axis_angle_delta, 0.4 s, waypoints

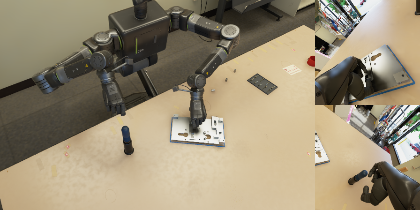R 437 -334 236, 1 0 -100, 98 -17 1, 16, tips 17 25 106, 17 69 108, 6 43 74, -10 40 66, -21 39 60. L 550 -7 23, 5 -1 -100, -87 50 -5, 11, tips 18 -29 106, 18 -65 108, 6 -44 74, -10 -40 66, -22 -39 59. Base. Camera 1074 -558 1057, -54 35 -77, 54 84 0

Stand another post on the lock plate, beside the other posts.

right position: 0.0 0.0 0.0; gripper: 1.6; thumb: 0.0 0.0 0.0; index: 0.0 0.1 0.0; middle: 0.0 0.0 0.0; ring: 0.0 0.0 -0.1; little: 0.0 0.0 0.0
left position: -0.1 0.3 2.3; rotation: 0.80 -0.59 0.12 2.3; gripper: 1.2; thumb: 0.0 0.1 0.0; index: 0.0 -0.1 0.0; middle: 0.0 0.0 0.0; ring: 0.0 0.0 0.0; little: 0.0 0.0 0.0
base: 0.0 0.0 0.0
